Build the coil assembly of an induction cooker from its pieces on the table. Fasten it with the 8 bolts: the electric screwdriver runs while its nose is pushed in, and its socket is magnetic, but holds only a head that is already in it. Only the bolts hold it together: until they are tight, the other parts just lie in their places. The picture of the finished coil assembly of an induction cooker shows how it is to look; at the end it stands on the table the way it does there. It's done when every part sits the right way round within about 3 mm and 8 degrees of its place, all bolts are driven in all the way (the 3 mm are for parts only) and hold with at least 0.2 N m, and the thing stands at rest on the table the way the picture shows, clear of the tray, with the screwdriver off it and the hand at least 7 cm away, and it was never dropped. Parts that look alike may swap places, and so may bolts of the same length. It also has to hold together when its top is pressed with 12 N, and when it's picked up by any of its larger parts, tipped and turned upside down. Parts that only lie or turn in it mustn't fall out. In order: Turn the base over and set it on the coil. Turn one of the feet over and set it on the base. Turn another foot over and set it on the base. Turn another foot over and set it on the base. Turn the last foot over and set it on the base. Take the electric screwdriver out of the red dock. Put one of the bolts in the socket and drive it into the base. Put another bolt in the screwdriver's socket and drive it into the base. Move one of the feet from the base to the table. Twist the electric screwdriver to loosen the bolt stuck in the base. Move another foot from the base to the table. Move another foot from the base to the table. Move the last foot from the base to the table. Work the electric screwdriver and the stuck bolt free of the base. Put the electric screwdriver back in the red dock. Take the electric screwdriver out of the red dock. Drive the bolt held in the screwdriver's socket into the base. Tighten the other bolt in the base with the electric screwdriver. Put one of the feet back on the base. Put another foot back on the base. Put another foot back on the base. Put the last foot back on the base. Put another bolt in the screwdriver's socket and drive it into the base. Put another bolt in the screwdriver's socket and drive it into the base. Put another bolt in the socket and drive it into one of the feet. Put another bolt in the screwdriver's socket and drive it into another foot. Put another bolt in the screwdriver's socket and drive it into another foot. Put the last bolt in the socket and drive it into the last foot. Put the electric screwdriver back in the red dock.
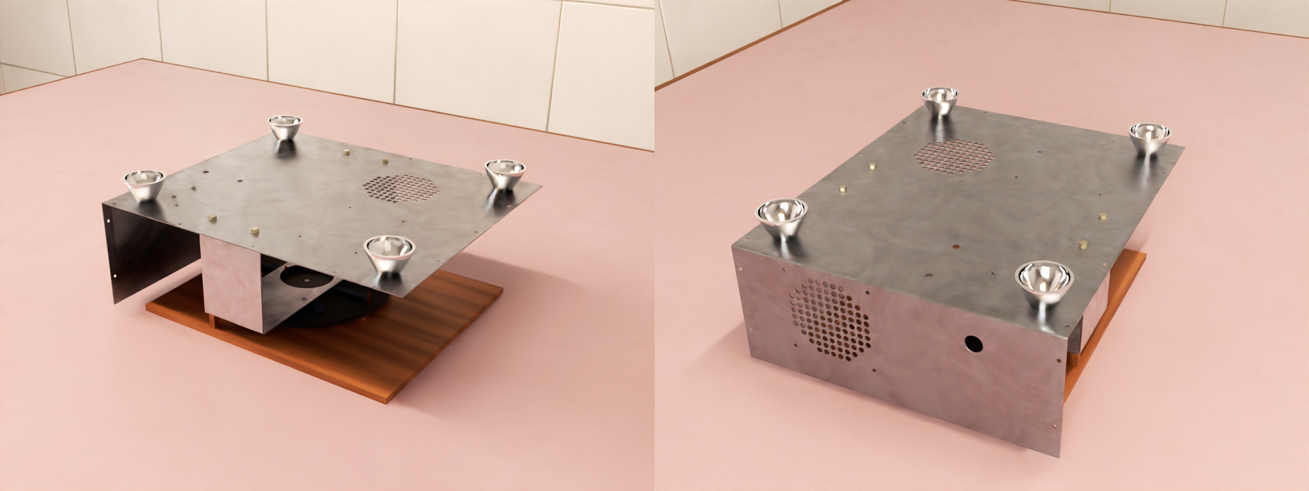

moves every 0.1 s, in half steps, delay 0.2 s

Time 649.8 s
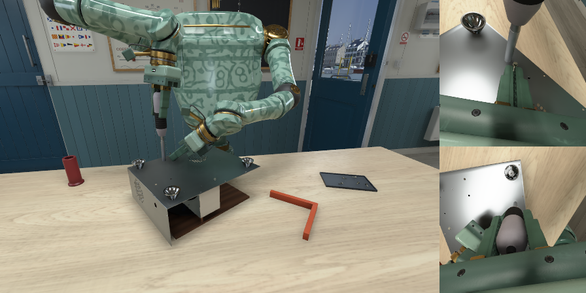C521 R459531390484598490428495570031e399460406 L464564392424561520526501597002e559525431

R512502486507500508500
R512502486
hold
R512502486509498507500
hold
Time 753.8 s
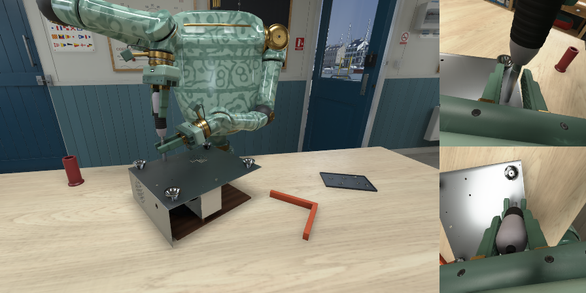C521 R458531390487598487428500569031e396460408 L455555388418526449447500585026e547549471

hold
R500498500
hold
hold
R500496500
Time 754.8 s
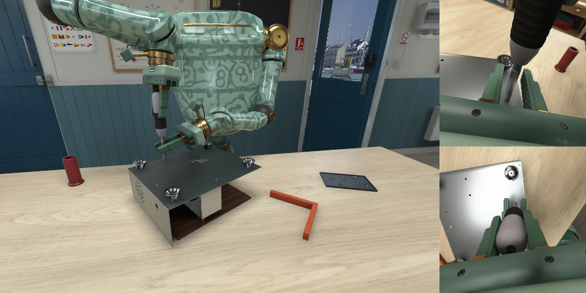C521 R458531390487598487428500569031e396460408 L455555388418526449447500585026e547549471

hold
hold
hold
hold
hold
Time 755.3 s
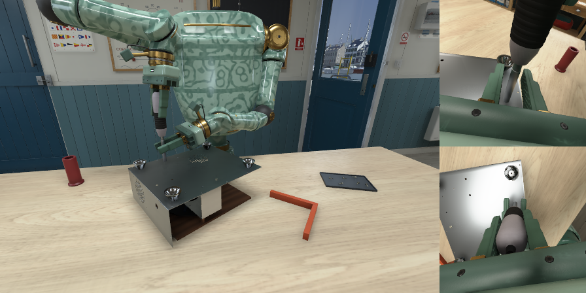C521 R458531390487598487428500569031e396460408 L455555388418526449447500585026e547549471

hold
hold
hold
hold
hold
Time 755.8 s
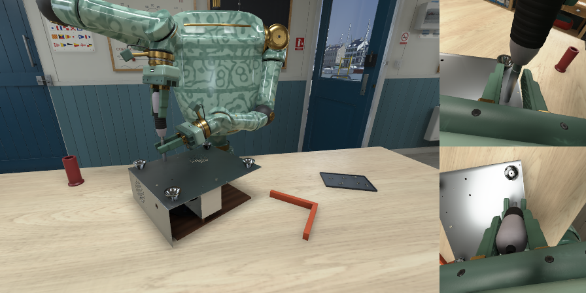C521 R458531390487598487428500569031e396460408 L455555388418526449447500585026e547549471

hold
hold
hold
hold
hold
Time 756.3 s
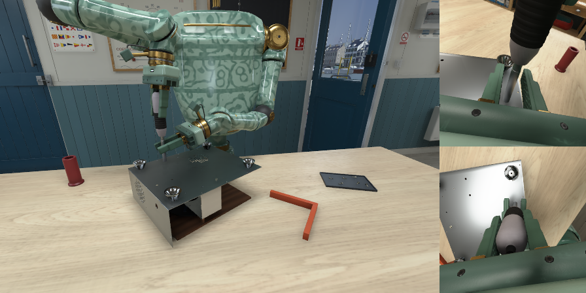C521 R458531390487598487428500569031e396460408 L455555388418526449447500585026e547549471

hold
hold
hold
hold
hold
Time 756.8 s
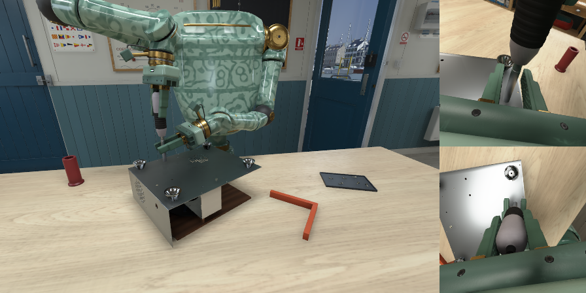C521 R458531390487598487428500569031e396460408 L455555388418526449447500585026e547549471

hold
hold
hold
hold
hold
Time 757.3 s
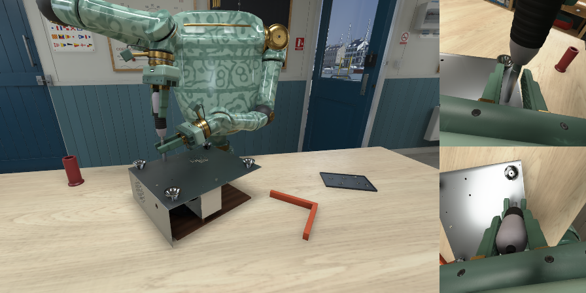C521 R458531390487598487428500569031e396460408 L455555388418526449447500585026e547549471

hold
hold
hold
hold
hold
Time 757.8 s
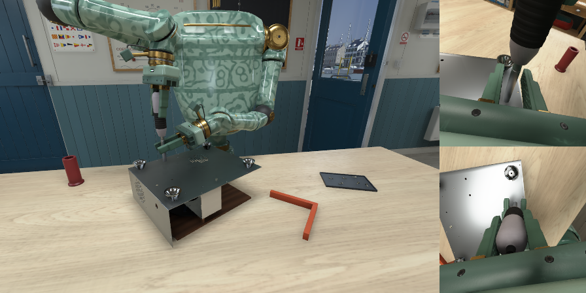C521 R458531390487598487428500569031e396460408 L455555388418526449447500585026e547549471

hold
hold
hold
hold
hold
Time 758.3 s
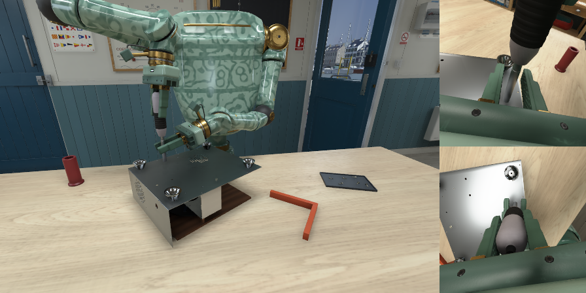C521 R458531390487598487428500569031e396460408 L455555388418526449447500585026e547549471

hold
hold
hold
hold
hold
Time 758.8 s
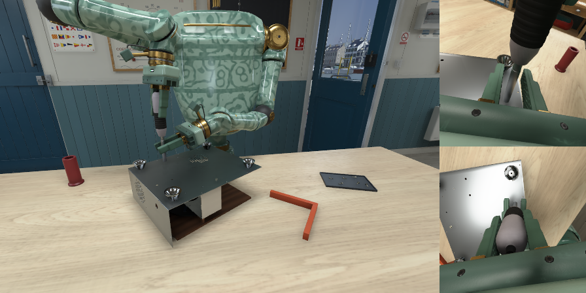C521 R458531390487598487428500569031e396460408 L455555388418526449447500585026e547549471

hold
hold
hold
hold
hold
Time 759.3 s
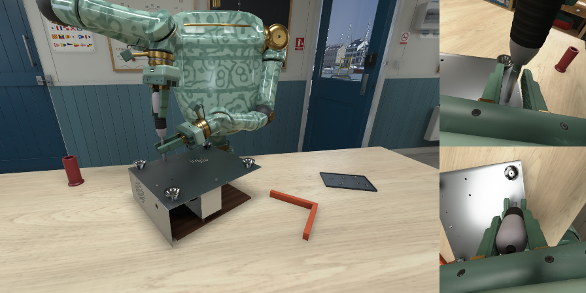C521 R458531390487598487428500569031e396460408 L455555388418526449447500585026e547549471

hold
hold
hold
hold
hold
